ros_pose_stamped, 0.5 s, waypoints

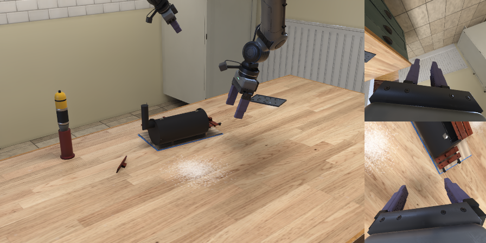R 135 -323 130, -19 23 -96, 49 86 11, 94. L 411 329 290, 64 6 -77, 35 86 36, 30. Base. Camera -886 -1274 647, 59 71 -38, 77 -64 -1
right_pose: {position: {x: 0.1355, y: -0.3231, z: 0.1305}, orientation: {x: -0.247, y: -0.957, z: -0.089, w: 0.120}}
right_gripper: {position: 0.0940}
left_pose: {position: {x: 0.4112, y: 0.3290, z: 0.2902}, orientation: {x: 0.235, y: 0.910, z: 0.115, w: 0.322}}
left_gripper: {position: 0.0298}
base: {forward: 0.0000, left: 0.0000, turn_left: 0.000}

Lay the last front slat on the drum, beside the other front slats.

right_pose: {position: {x: -0.0636, y: -0.2862, z: 0.1162}, orientation: {x: -0.329, y: -0.874, z: -0.178, w: 0.311}}
left_pose: {position: {x: 0.4113, y: 0.3292, z: 0.2903}, orientation: {x: 0.235, y: 0.910, z: 0.115, w: 0.322}}
base: {forward: 0.0001, left: 0.0000, turn_left: 0.000}
